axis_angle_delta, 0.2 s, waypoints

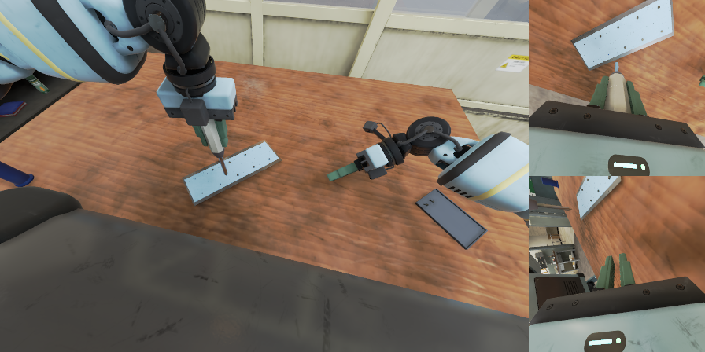R 485 -111 836, -29 75 -59, 54 -38 -75, 11. L 429 176 969, 0 0 -100, 17 -99 0, 30. Base. Camera 198 15 1245, 51 12 -85, 22 -97 0

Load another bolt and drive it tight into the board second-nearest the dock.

right position: 0.3 -3.4 0.5; rotation: -0.56 0.58 -0.60 16.8
left position: -0.5 2.0 -1.7; rotation: -0.99 -0.13 -0.04 0.4; gripper: 1.4
base: 0.0 0.0 0.0
